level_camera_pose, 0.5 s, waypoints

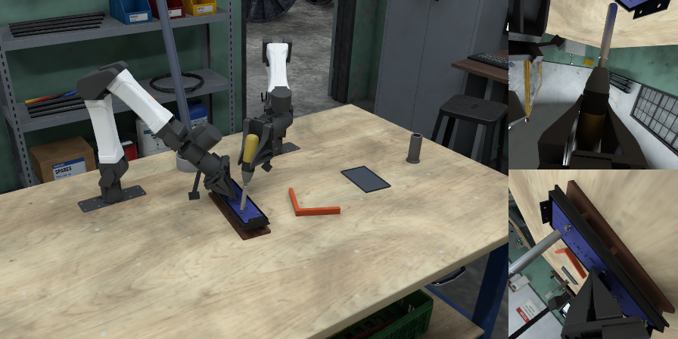R -55 795 1298, 71 70 2, -69 70 19, 0. L -17 658 1246, -57 13 -81, 82 -1 -58, 36. Camera 853, 0 48 88, 100 0 0
R486699575571570502431570519000 L496664562443513419582499442036

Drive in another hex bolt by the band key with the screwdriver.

L497667563443509418582497442026
